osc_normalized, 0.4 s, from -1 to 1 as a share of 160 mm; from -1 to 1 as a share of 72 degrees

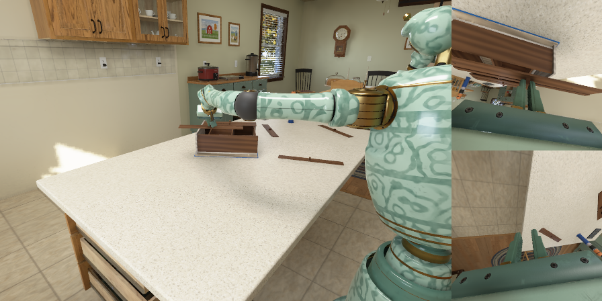R 514 -266 1057, 38 0 -93, 46 87 19, 20. L 632 606 943, 70 -11 -71, 17 98 1, 7. Base. Camera -526 736 1240, 92 -16 -35, -17 -99 0

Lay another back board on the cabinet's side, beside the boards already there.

[0.000, 0.000, 0.000, 0.000, 0.000, 0.000, 0.63, 0.000, 0.000, 0.000, 0.000, 0.000, 0.000, 1.00, 0.240, -0.168, -0.026]
